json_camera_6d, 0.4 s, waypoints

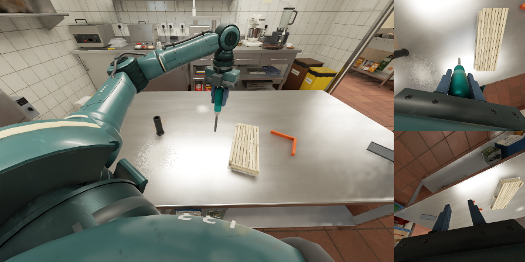R 492 152 221, 9 40 91, -97 -15 16, 40. L 87 -118 520, 1 74 68, 84 36 -40, 35. Base. Head 38 42. Camera 540, 0 -74 -67
{"right": {"position": [0.492, 0.152, 0.221], "rotation": [-0.204, 0.905, -0.374, -0.975, -0.152, 0.162], "gripper": 0.040}, "left": {"position": [0.087, -0.118, 0.520], "rotation": [0.539, -0.574, 0.617, 0.842, 0.359, -0.401], "gripper": 0.035}, "base": [0.000, 0.000, 0.000], "head": [0.664, 0.733]}

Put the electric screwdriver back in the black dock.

{"right": {"position": [0.492, 0.151, 0.221], "rotation": [-0.204, 0.905, -0.374, -0.975, -0.152, 0.163], "gripper": 0.040}, "left": {"position": [-0.062, -0.169, 0.562], "rotation": [0.266, -0.654, 0.708, 0.964, 0.178, -0.197], "gripper": 0.000}, "base": [0.000, 0.000, 0.000], "head": [0.664, 0.733]}
